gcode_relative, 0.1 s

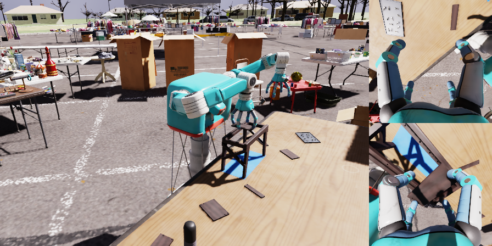R 387 -202 245, -1 1 -100, 0 -100 -1, 80, tips 0 -47 123, 50 0 123, 0 46 123, -51 0 123. L 386 290 280, 0 0 -100, 0 -100 0, 120, tips 0 67 123, 67 0 123, 0 -66 123, -66 0 123. Base. Camera 850 -1279 722, -56 74 -38, 80 60 -2

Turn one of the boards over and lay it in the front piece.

T1 G91 G1 X-1.2 Y-4.1 Z-6.6 A0.0 B0.0 C0.0 S79.9
T2 G91 G1 X0.0 Y0.0 Z0.0 A0.0 B0.0 C0.0 S119.9
